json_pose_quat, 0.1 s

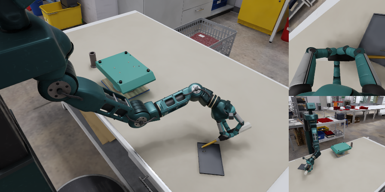R 627 -322 70, 11 -64 -76, -51 63 -59, 16, tips 0 -8 143, 6 4 144, -29 17 153. Base. Camera -33 -556 813, 46 59 -67, 79 -61 1
{"arm": {"position": [0.627, -0.322, 0.070], "rotation": [0.042, 0.265, -0.901, 0.342], "gripper": 0.016, "thumb": [0.000, -0.008, 0.143], "index": [0.006, 0.004, 0.144], "middle": [-0.029, 0.017, 0.153]}, "base": [0.000, 0.000, 0.000]}

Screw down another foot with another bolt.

{"arm": {"position": [0.625, -0.320, 0.071], "gripper": 0.001, "thumb": [0.000, -0.004, 0.141], "index": [-0.007, -0.003, 0.134], "middle": [0.010, -0.005, 0.129]}}
